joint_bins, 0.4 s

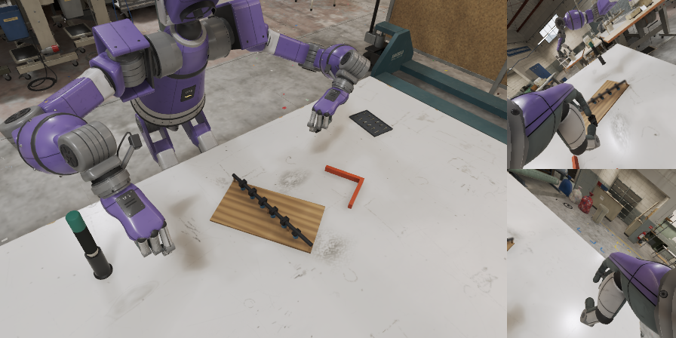R joints 107 68 -56 91 78 -75 10, 581 -372 1022, 0 0 -100, 98 18 0, 21, tips 17 22 106, 17 71 108, 7 44 74, -10 41 66. L joints 54 61 -10 112 105 -81 -49, 435 230 927, 7 -18 -98, -17 97 -19, 9, tips 16 -30 106, 18 -64 108, 6 -45 63, -11 -43 55. Torso joints 368. Base. Camera 1003 -459 1596, -57 44 -69, 61 80 1

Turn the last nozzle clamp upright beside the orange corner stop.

128 128 128 128 128 128 128 56 128 128 128 128 128 128 128 128 128 128 128 128 146 102 92 92 112 120 156 0 128 128 128 128 128 128 128 128 128 128 128 128 128 128 128 128
